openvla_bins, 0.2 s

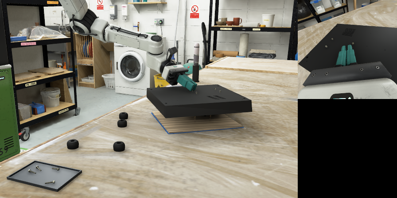R 165 -49 1177, 62 55 -56, -74 17 -65, 6. Base. Camera 375, 0 -97 -26

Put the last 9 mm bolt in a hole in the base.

128 128 128 128 128 128 44 128 128 128
